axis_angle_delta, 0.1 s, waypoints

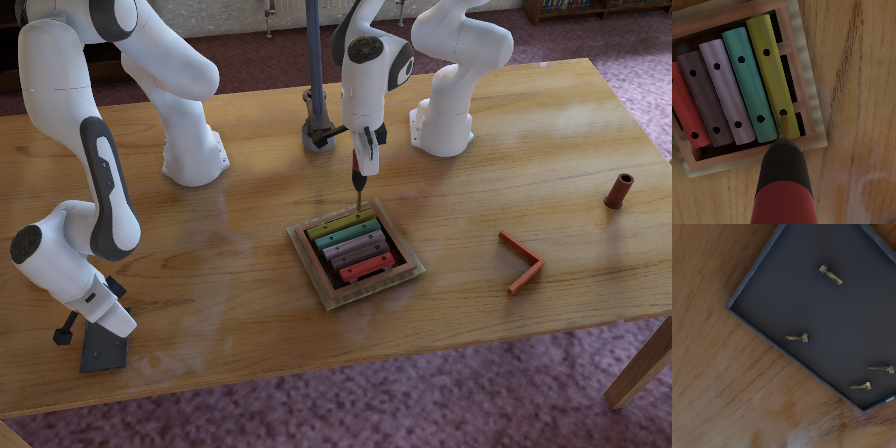R 573 -514 88, 0 28 -96, -78 -61 -17, 12. L 343 50 247, 0 0 -100, -100 0 0, 35. Camera 1261 -161 1137, -63 11 -77, 16 99 0

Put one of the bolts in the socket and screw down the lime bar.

right position: 1.2 -2.9 -1.0; rotation: -0.29 -0.21 0.93 24.4
left position: 0.0 0.0 0.2; rotation: -0.73 0.28 0.62 0.6; gripper: 2.5
